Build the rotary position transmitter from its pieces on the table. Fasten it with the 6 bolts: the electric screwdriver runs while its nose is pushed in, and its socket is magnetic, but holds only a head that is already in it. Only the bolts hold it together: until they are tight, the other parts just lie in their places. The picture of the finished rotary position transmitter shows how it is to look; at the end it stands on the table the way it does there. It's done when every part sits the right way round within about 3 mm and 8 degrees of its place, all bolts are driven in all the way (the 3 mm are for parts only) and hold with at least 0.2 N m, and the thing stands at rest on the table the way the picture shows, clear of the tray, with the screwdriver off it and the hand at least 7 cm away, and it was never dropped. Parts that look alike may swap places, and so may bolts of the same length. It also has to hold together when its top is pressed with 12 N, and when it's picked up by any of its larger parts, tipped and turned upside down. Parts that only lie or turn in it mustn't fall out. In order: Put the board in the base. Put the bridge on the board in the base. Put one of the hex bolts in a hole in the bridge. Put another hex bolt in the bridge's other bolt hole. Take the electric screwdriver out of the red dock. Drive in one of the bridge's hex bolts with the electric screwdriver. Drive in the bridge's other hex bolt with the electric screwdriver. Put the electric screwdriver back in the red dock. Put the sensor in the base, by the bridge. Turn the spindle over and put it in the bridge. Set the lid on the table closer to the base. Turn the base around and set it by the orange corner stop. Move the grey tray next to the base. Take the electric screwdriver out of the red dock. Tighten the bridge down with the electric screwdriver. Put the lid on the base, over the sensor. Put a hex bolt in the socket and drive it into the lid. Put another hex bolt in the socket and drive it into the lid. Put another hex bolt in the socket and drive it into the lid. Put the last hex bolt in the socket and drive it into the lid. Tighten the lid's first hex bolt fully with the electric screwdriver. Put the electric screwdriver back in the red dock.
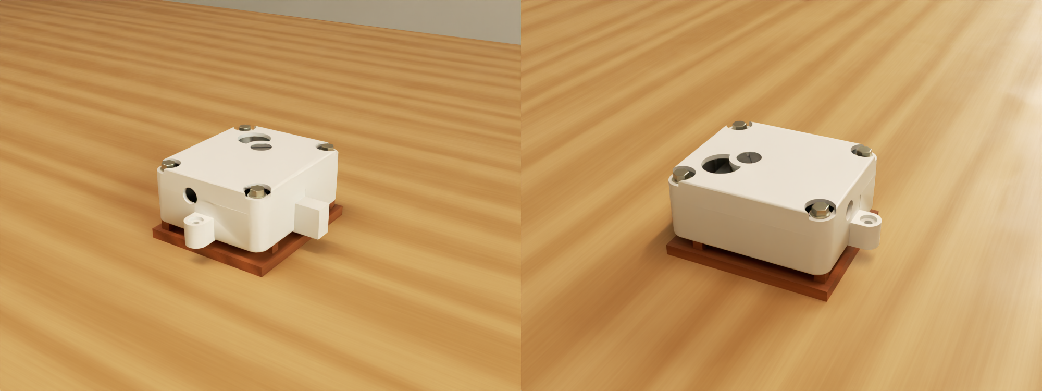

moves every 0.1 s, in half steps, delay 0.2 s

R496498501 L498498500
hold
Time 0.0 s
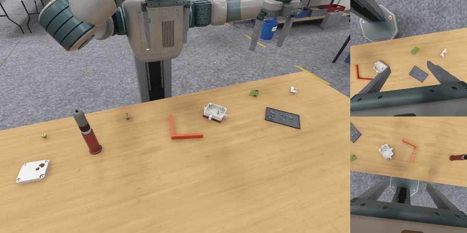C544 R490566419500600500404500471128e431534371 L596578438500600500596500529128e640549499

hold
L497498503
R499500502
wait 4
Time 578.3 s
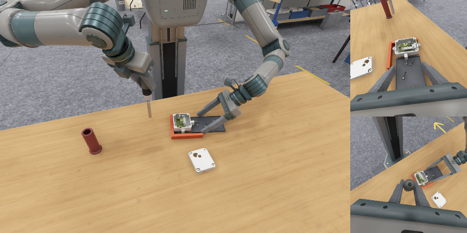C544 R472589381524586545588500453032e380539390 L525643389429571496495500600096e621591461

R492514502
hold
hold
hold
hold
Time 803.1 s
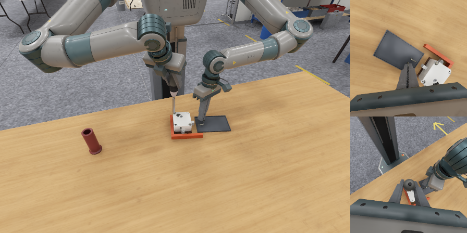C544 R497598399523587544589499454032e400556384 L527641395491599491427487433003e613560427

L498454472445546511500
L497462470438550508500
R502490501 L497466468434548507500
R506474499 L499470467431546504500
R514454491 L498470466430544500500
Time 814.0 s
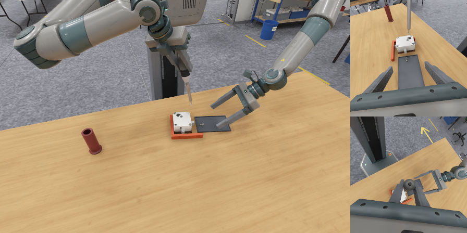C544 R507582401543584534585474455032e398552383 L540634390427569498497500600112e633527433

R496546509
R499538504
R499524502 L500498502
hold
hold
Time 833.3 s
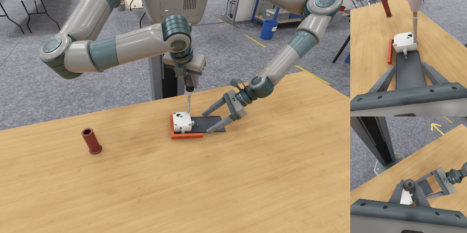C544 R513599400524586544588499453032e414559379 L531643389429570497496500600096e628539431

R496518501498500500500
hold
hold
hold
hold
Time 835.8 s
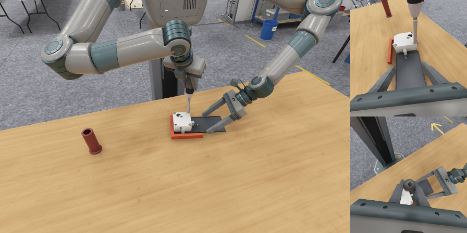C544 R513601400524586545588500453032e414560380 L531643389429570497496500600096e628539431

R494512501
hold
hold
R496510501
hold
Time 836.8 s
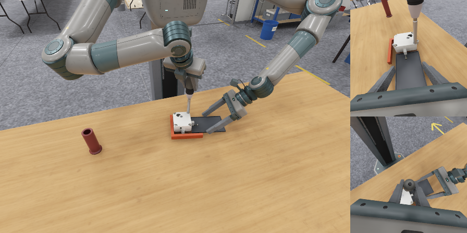C544 R513602400524586545588500453032e414561380 L531643389429570497496500600096e628539431

hold
hold
hold
hold
hold
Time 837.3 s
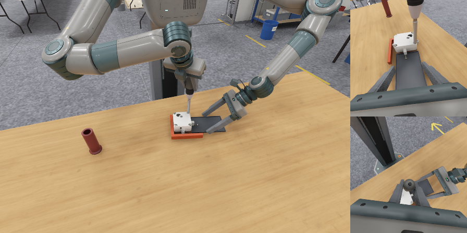C544 R513602400524586545588500453032e414561380 L531643389429570497496500600096e628539431

hold
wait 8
R494508501
R495498503
R495488503
R495482503
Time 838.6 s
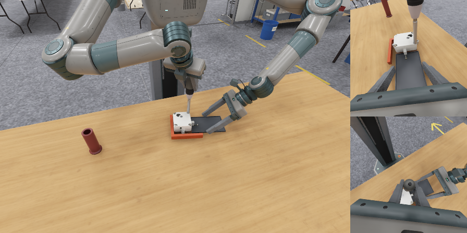C544 R513602400524586545588500453032e414561380 L531643389429570497496500600096e628539431

R494482501
R496480501
R496480501
R496488501
R496492501
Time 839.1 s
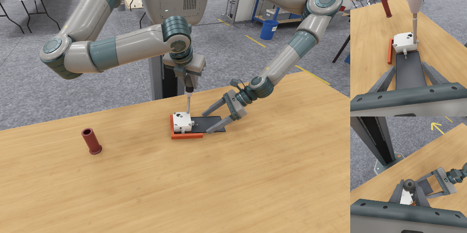C544 R513599400524587544588499453032e414559379 L531643389429570497496500600096e628539431

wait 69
L482498502
hold
hold
hold
hold
hold
hold
hold
hold
hold
hold
hold
hold
hold
hold
hold
hold
hold
hold
hold
hold
hold
hold
hold
hold
hold
hold
R496490501 L495498503
R496476501 L517498504
R491458504 L542498505
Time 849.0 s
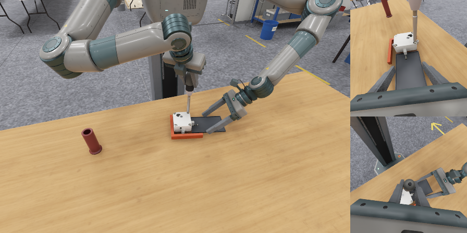C544 R513598400524587544588500453032e414559379 L531643389429570497496500600096e628539431

R482446512 L561496506
R473450525 L573496506
R461468536 L571496506
R452488542 L564496503
R450504540 L552496502
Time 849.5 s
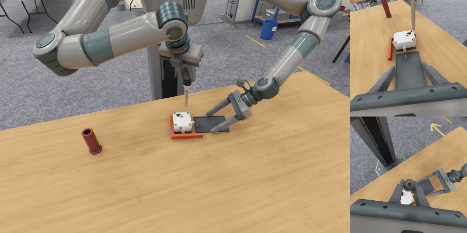C544 R510591401524587544588499453032e412555378 L537643389427569498497500600095e633542436

R457514535502500500500 L537496502501498498514
R467524526 L525496500
R479526517
R490518509
L499490502
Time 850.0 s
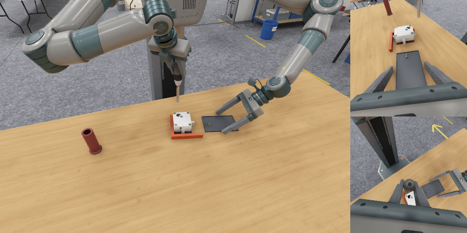C544 R501592409524586544588499453032e403555382 L548643390428569497496500600110e638542442

L499470502
L497454497505494497500
L492448485519480494500
L488454476533466490500e473424453
L487468472545452490500
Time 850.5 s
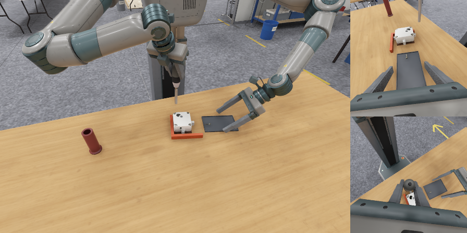C544 R500594409524586544588500453032e402557383 L548640390428569497496500600110e639539442

L490482474548446487460
L493490477550442486460
L493492477548440487460
L493494479548438487460
L491496478546438485500e424434440
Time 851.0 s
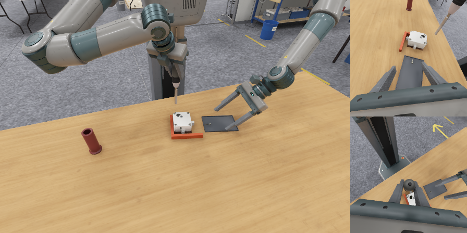C544 R500594409524586544588500453032e402556383 L546633384435576497463472589074e632523432

Re506508501 L491498478546438485500
L491498478543436484500e423448450
L491500479541434484500e436466462
L487494480540434485500e446470470
L484494485540432485500e451478474
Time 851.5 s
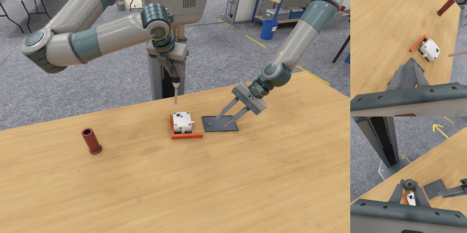C544 R500594409524586544588499453032e402557384 L544633379444583497427453549034e617510420

L482496492538432485500e453484476
L479496497536430486500e454484478
L478496503534430486500e456482479
L478498509532430486500e457484481
L481496515530430487500e459484483
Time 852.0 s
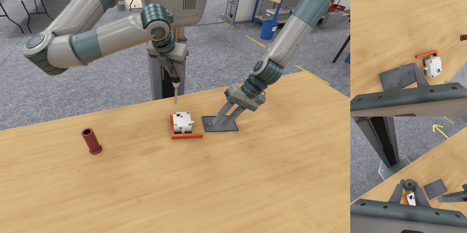C544 R500594409524586544588499453032e402558383 L541632376456590497411456494034e607504415

L482496519527430485500e461486484
L484498520527428485500e462486486
L487498522525426486500e462490488
L489498523525426486500e462490488
L489498523523424484500e462490488
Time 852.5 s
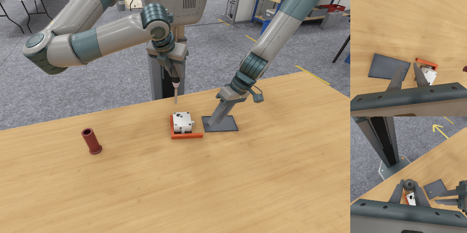C544 R500594409524586544588499453032e402557384 L536632378467594497423471443034e598499411

L487500524521424485500e460494487
L486504526519424485500e460498487
L486506526517424486500e458500487
L484510528515426486500e458506487
L482518529511436487500e460514487
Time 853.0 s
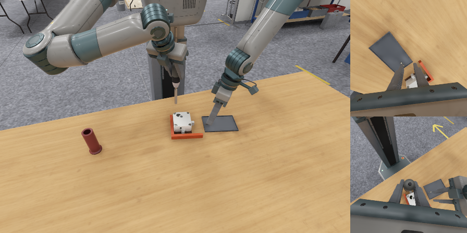C544 R500594409524586544588499453032e402557384 L534633383479598498463491407034e588496409

L487524522508454490500e475526489
L493526514505474495500
L498520509501488498500
hold
hold
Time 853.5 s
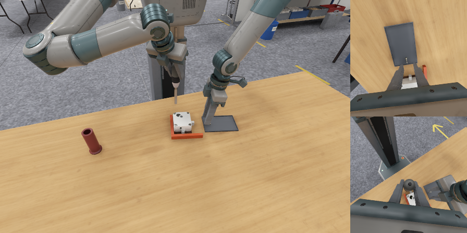C544 R500594409524586544588499453032e402558384 L530637387488599499503500400034e581498406

hold
hold
hold
hold
hold
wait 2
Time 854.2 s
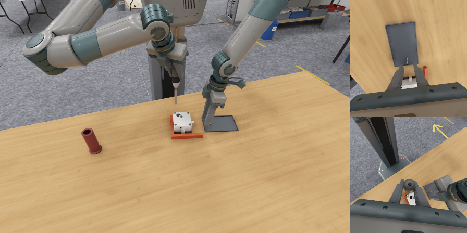C544 R500594409524586544588499453032e402558383 L530638387488599499505500400034e580499406

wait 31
L500498502500500500480
L503502503e521516501
L505504505500502502500
L508508506e535530502
L508508506e534530504
L506510507500502502500e534532504
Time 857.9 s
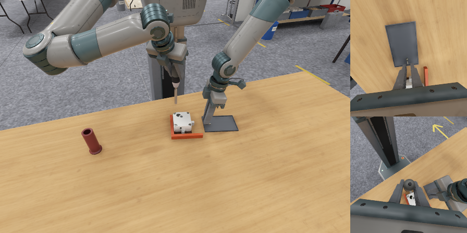C544 R500594409524586544588499453032e402557384 L531639388487599500505500400014e582500406

L506510507e532532505
L503508505499502502500e532530505
L503510505e530532505
L501510504
L501510504e522534505
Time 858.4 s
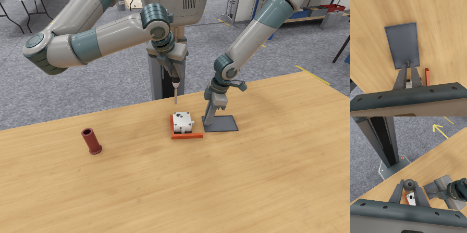C544 R500594409524586544588499453032e402557384 L532641388486599500503500400014e588505407

Re504498499 L500508502
L500508502e524534505
L500504502e524530505
Re504500499 L501506504e524536507
L502504501
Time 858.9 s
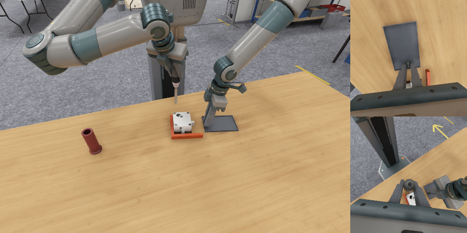C544 R500594409524586544588499453032e402557383 L532643388486599500503500400014e592510408

L502506501e520530508
Re503500497 L502502501e520528508
L500504502e522532507
L500498502e493498497
hold
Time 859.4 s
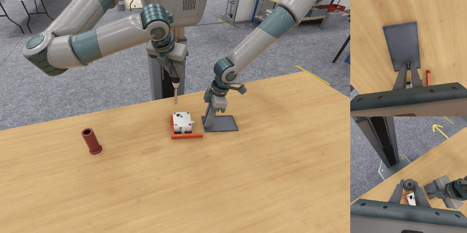C544 R500594409524586544588499453032e402558383 L532644388486599500503500400014e597516409

hold
hold
hold
hold
L503498503500500500486
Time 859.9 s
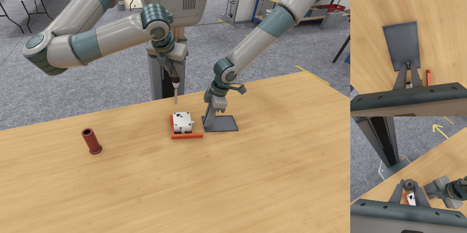C544 R500594409524586544588499453032e402558383 L532644388486599500503500400014e596515409

Le509512504
Re502502500
Le511516504
L500498502
hold
hold
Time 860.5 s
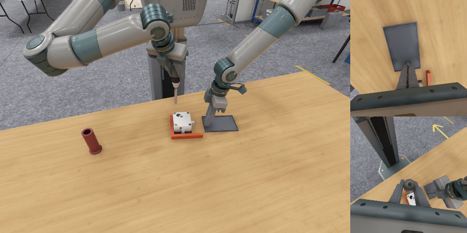C544 R500594409524586544588499453032e402558383 L532644388486599500503500400003e597516409

hold
hold
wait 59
L500488502e509502504
L500466502e525500511
L501448506497510505500e550504521
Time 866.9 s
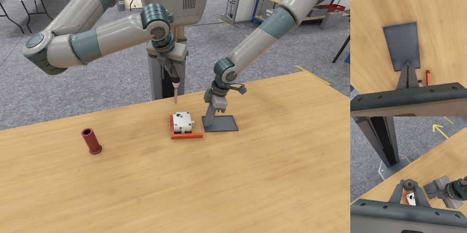C544 R500594409524586544588499453032e402557384 L532644388486599500503500400003e598517410

Re502498500 L500438510493528512500e576514536
L500446516486548518500e593532548
L498458519481562523500
L498466517475570524500
L496474517471572527500
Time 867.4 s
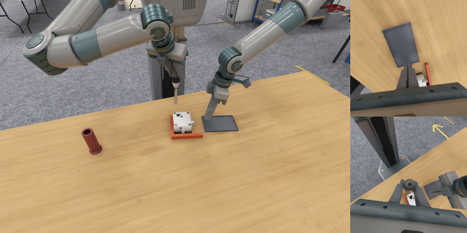C544 R500594410524586544588499453032e402558383 L532634390479598498486495401003e608518415

L494480518469572526500
L494482520465570525500
L494482520462570523500e550510540
L494482520458568524500
L494482518456566523500
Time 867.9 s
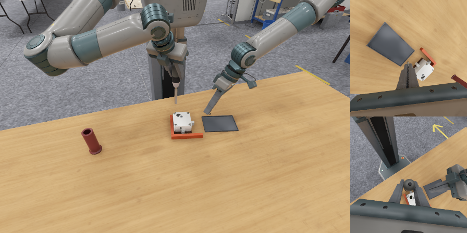C544 R500594409524586544588499453032e402558383 L531629393460591493442469425003e623522424

L492482520454564523500e551536550
L492482520450564522500
L492482520447562521500
L494484520445558519500
L492484520445554519500e539548553
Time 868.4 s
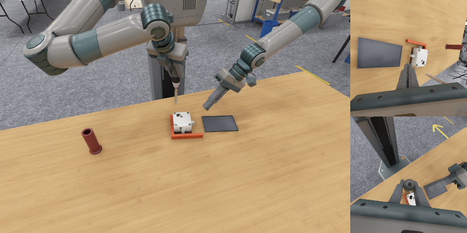C544 R500594409524586544588499453032e402558383 L530626396441580489424440474003e634526434

L492486520442552518500e543574568
L492486520439552518500e544600584
R502490501 L494486520434550517500e539614596
R507476503 L492486520432548518500
R517458504 L492486520430544518500
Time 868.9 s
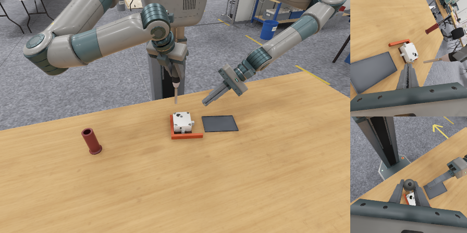C544 R500594409524586544588499453032e402558383 L528623400426566485433432531003e643537446

R533444509 L490486521430542516500
R550434513 L492486520428538517500
R568430517 L492486520426534515500
R576434519 L491486525424532516500
R580440518 L490486529423528514500
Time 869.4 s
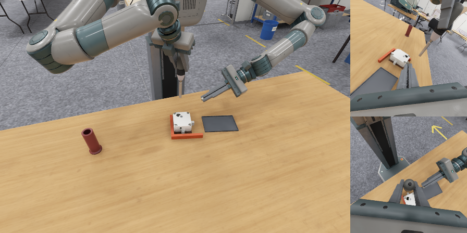C544 R506585411524586544588500453032e408554379 L527620404414547482458453578003e647559465

R578450517 L490492529429524512500
R572462516 L490504527443518511500
R560480513 L490510521461512507500
R543504508 L493510514
R524524505
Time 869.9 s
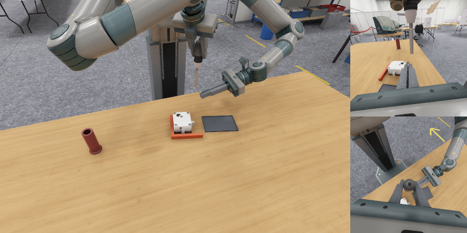C544 R522574414524586544588500453032e428548372 L525619409406529480477495597003e644578483

R509532504 L497500503
R500526502
R499514502
hold
hold
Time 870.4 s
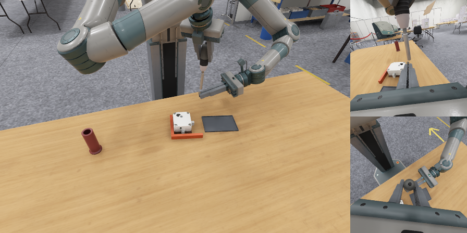C544 R527579415524586544588500453032e433551373 L525620410406527479479500598003e642582487

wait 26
R496498501
R495500495
R492502492500498500500
R494504491
R494506493
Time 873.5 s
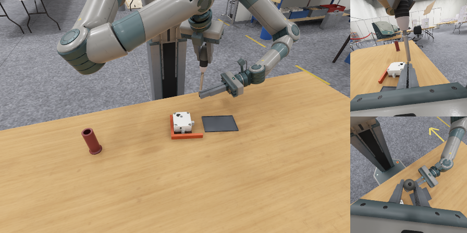C544 R527580414524586544588500453032e433551373 L525620410406527480479500598003e642582487

R495506497
R496506501
R499506502
R499504502
R500504502
